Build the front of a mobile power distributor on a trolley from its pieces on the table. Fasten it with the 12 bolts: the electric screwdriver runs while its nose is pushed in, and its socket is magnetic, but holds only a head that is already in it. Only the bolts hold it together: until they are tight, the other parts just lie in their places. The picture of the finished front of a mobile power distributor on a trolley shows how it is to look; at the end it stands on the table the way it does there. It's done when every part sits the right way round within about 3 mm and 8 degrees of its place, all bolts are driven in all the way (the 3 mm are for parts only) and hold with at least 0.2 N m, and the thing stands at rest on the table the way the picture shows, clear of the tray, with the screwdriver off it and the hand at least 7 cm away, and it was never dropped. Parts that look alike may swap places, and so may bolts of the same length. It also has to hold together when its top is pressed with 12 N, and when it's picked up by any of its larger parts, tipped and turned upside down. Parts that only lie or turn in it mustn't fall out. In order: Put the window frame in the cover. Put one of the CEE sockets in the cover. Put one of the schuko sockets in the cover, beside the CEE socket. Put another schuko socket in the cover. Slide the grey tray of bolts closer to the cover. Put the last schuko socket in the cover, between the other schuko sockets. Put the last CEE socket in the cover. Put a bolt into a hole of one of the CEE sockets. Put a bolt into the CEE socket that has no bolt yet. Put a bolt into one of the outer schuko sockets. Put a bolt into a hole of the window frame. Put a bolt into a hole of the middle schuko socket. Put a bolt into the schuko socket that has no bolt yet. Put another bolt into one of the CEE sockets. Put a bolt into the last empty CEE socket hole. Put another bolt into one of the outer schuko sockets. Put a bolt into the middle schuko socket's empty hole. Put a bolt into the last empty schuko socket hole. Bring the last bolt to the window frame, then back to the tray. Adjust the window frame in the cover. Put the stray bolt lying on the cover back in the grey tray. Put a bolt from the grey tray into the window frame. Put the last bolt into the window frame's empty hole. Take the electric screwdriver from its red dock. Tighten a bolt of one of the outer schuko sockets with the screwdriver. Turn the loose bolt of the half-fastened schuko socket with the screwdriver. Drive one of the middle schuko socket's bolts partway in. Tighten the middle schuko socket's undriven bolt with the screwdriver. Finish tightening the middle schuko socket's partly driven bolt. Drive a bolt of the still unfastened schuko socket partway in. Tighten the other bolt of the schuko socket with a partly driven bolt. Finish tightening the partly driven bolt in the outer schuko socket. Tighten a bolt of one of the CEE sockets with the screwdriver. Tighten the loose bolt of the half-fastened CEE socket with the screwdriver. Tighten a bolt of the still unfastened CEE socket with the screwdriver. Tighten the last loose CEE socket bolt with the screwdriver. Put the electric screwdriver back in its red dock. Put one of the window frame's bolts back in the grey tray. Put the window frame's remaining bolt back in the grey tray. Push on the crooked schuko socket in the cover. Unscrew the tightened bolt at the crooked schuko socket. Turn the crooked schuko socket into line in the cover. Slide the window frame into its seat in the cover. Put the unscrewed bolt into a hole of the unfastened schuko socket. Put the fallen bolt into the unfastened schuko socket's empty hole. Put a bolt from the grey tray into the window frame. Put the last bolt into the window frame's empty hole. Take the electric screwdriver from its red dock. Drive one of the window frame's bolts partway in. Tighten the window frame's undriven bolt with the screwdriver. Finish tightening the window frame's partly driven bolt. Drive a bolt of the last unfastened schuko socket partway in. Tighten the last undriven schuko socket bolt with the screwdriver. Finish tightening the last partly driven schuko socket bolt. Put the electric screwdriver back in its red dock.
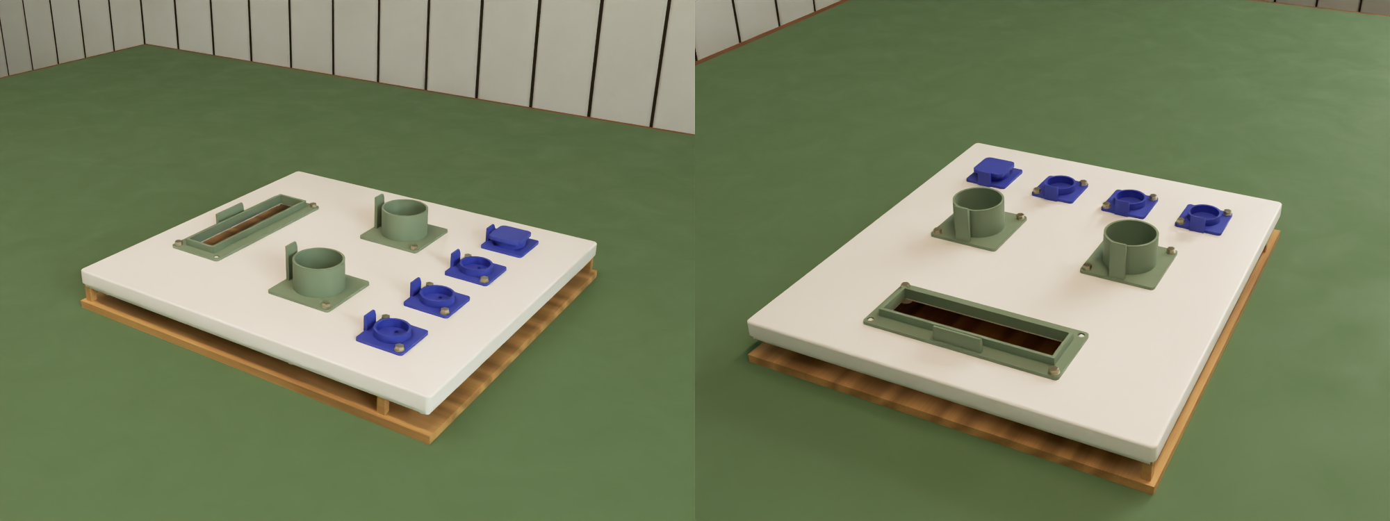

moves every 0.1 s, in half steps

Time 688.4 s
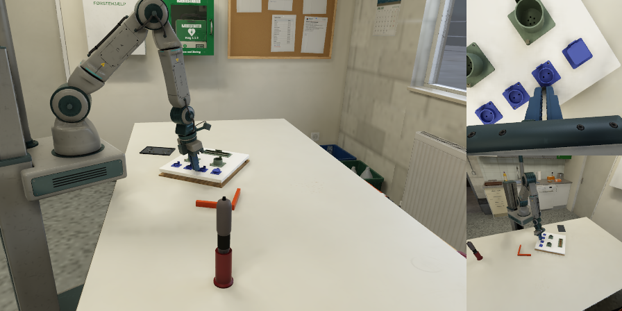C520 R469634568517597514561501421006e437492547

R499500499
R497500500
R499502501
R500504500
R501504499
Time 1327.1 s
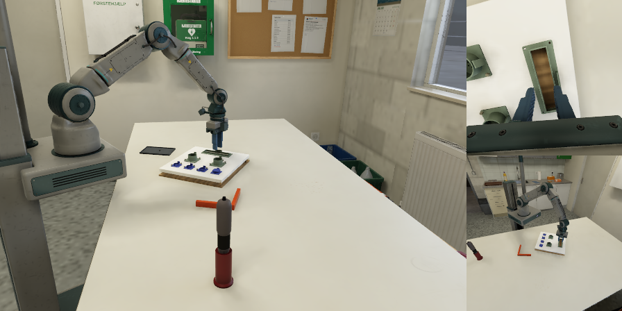C520 R486629617501600500555500584015e431511585

R513486458500566500500
R512488457500574500500
R513492452500576500500
R516494450500576500500
R516496453500574500500
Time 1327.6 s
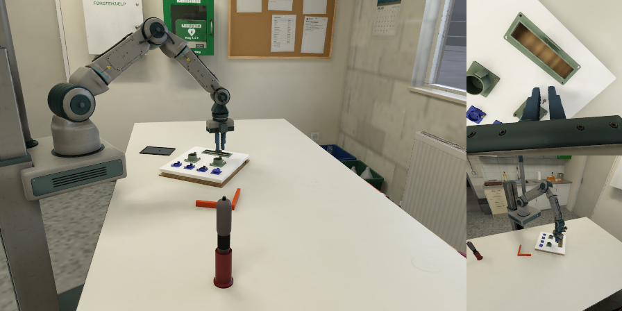C520 R490626606501600499595499532012e429508584

R516496455500572500500e497502503
R514502462500560500500
R510508472500546500500
R506512483500530500500
R505512490500516500500
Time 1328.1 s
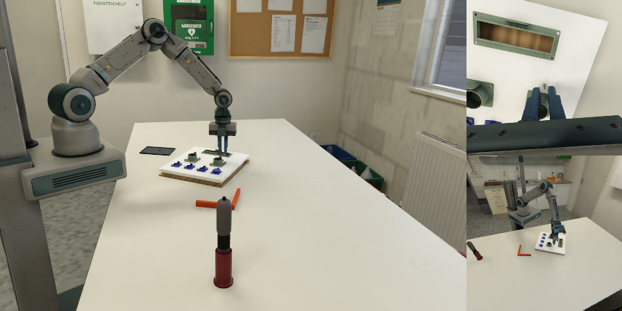C520 R493628598500600499599499489012e429510584

R502510496500506500500
hold
hold
hold
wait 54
R500504500
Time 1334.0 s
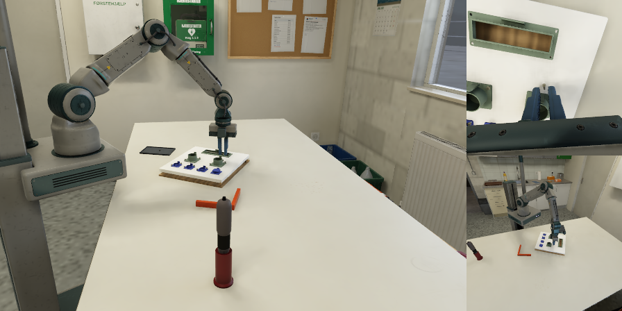C520 R494629598500600499599499488012e430510585

R501510499
R501518499
R500524500
R499524501
R500522500
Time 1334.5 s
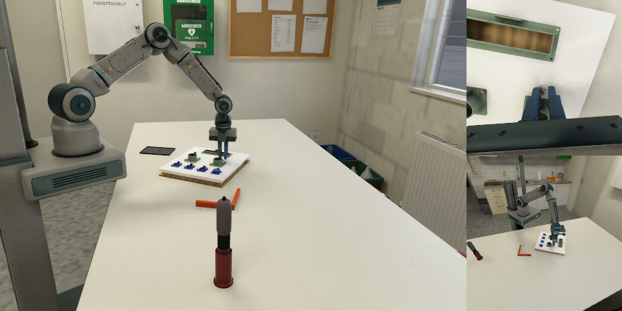C520 R494633598500600499599500488012e432513585

R500516500
R500510500
R500506500
hold
hold
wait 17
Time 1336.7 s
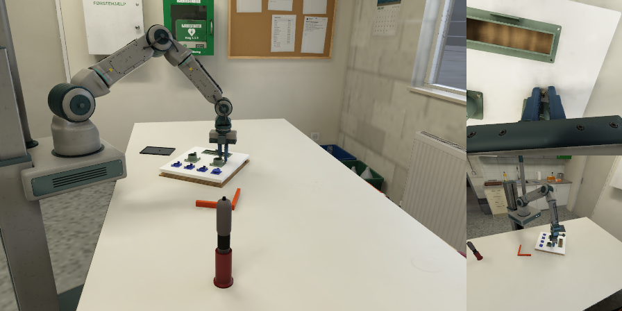C520 R494636598500600499599499488012e433515585

R500500500500500500497
R500500500500500500507
R500500500500500500497
hold
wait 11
R500498500
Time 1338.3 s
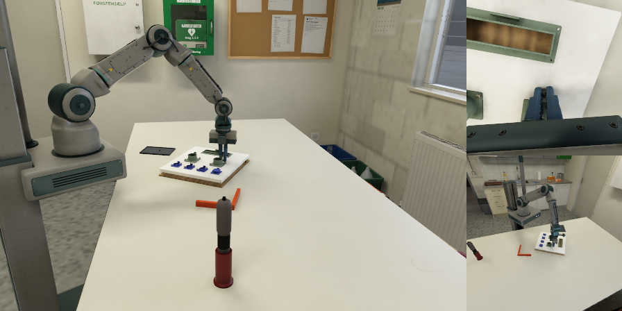C520 R494636598500600499599499488006e433515585

R500494500
R499488499
R497480500500498500500
R491476505500496500500
R474478516500492500500e474482510
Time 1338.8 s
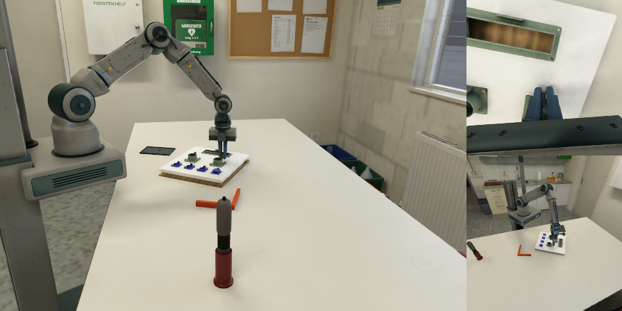C520 R493632598500600499599499489006e431512585

R455486528499486501500
R435494541500478500500
R420502549500474500500
R412506555500470500500
R410506559500470500500
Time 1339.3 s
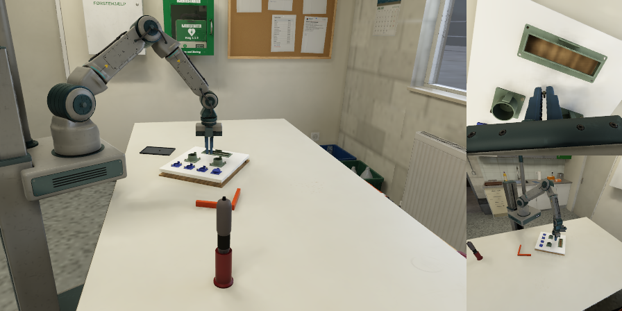C520 R476631609501600499600499509006e421507589

R408506560500470500500
R404506558499470501500e445490526
R403508557499470501500
R403508557500470500500
R403508557501470501500
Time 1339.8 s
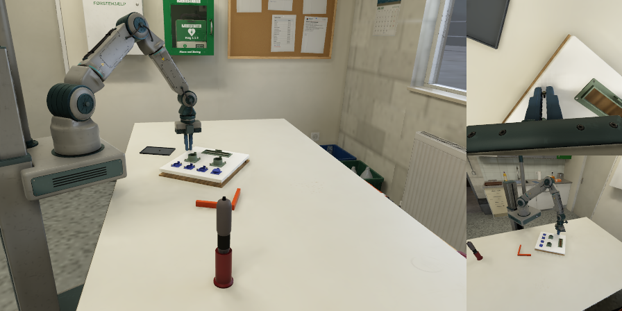C520 R451633624501600499594500535006e407504595

R406508560501470501500e442502523
R407508559500470500500
R413510553500472500500
R426514544500476500500
R445522532500482500500
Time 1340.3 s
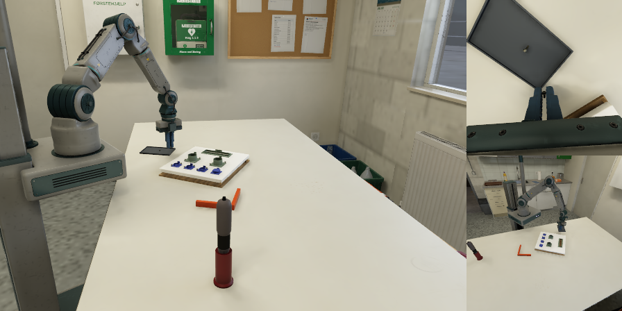C520 R430635637501600499583500556006e394505601

R464528523500490500500
R482528513500494500500
R496524504
R500518500
R500512500
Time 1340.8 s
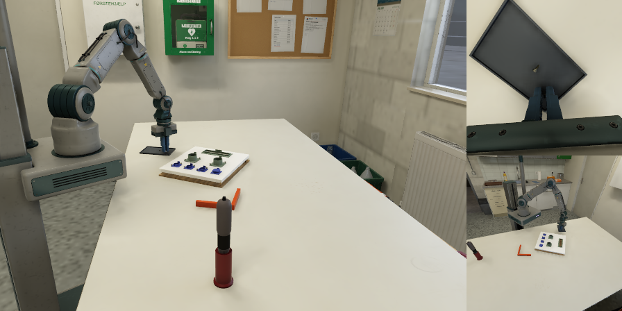C520 R423642641501600499578500562006e393510604

hold
R501502499
hold
hold
R500500500
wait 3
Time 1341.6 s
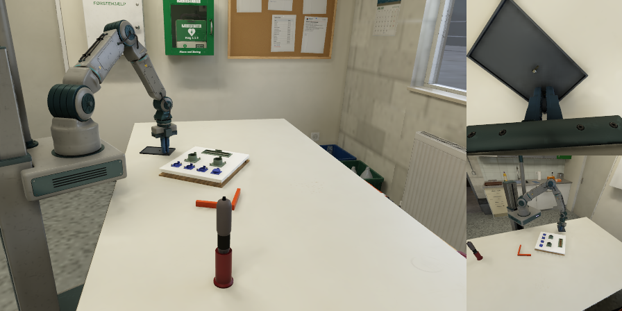C520 R423643641501600499578500562006e393510604

R500500500500500500506
hold
hold
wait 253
R500498500
R500494500
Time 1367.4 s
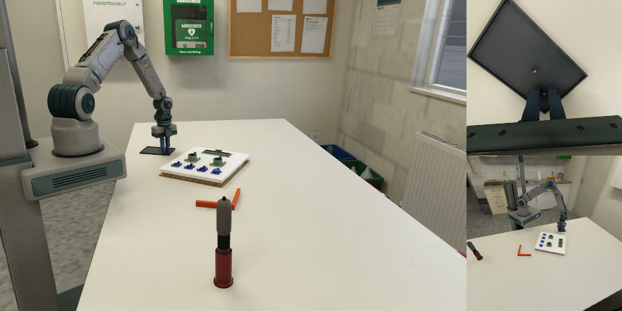C520 R423643641501600499578500562012e393510604

R500488500
R497482500499500501500
R487476501491496502500
R476474503481492504500
R462478506467488503500
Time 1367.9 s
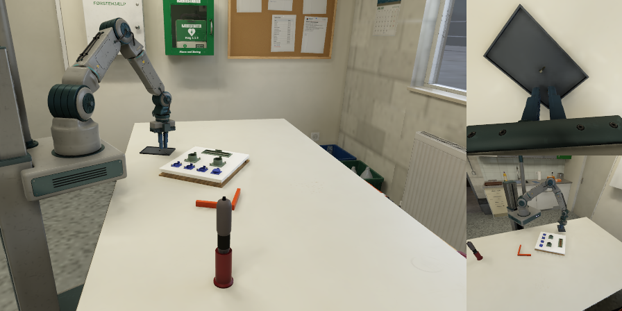C520 R420638641499600490576507565012e389509604

R455482504455486498500
R460486504444486489500e416572548
R473490506439486475500
R491492511442490461500
R505490514450494448500
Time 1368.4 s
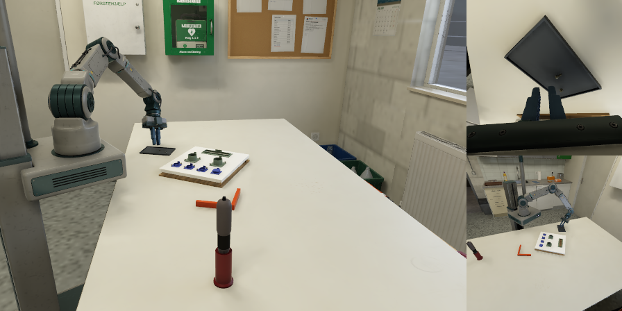C520 R413634643520581446573524564012e370527615

R515490519458498440500
R517494525467498438500
R516500523480498445500
R512506516486498456500
R508510509493500471500
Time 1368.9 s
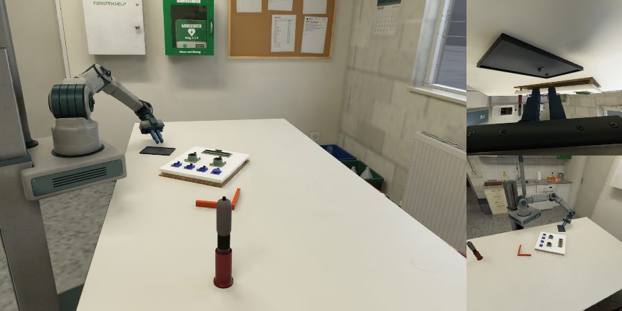C520 R416634649552550431579502561012e359554619

R505512506496500484500
R504506502
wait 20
R500500500
hold
hold
hold
hold
hold
hold
hold
hold
hold
hold
hold
R501500499
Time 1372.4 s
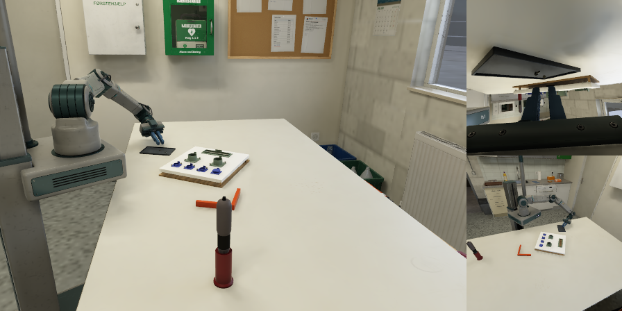C520 R417635649554547430579500561012e359559620

R506504495
R510508488
R518514478
R524518470500502500500e494500500
R525518471
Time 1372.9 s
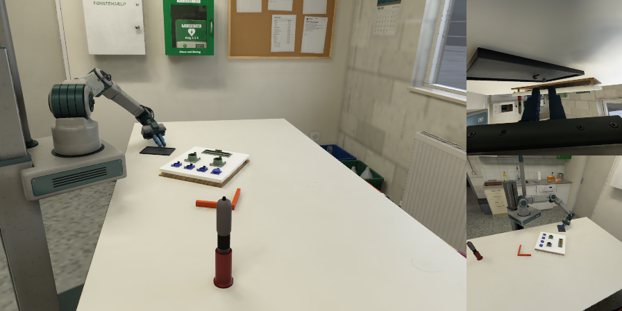C520 R419637646554547430579500561012e359559620

R522518474
R515516478
R511510485
R505506490
R505506493
